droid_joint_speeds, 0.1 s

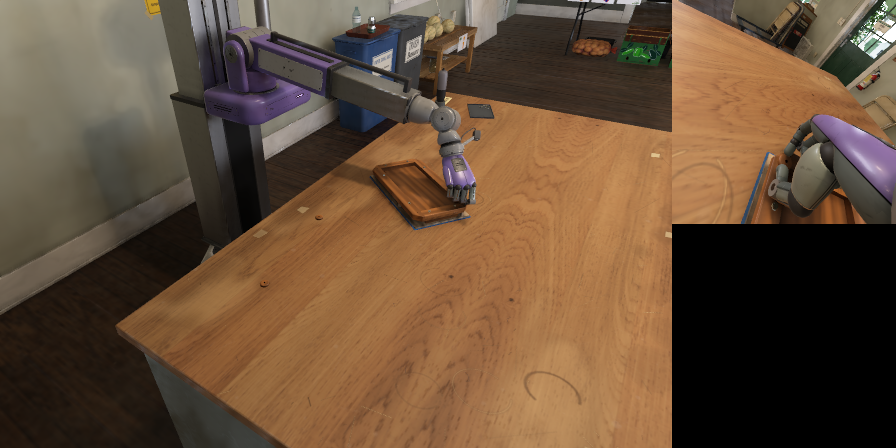R joints 1 82 231 -26 -56 54, 851 -64 35, 3 7 -100, 72 -69 -3, 0, tips 18 33 104, 18 63 104, 7 32 70, -8 28 64, -17 31 56. Torso joints 595. Base. Camera 1160 -1100 698, -47 67 -58, 82 57 -2

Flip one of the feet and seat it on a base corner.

[0.00, 0.00, 0.000, 0.00, 0.00, 0.00, 0.99, 0.000, 0.000, 0.000, 0.000, 0.000, 0.000, 0.000, 0.000, 0.000, 0.000, 0.000, 0.000, 0.000, 0.000, 0.000, 0.000, 0.000, 0.000, 0.00]
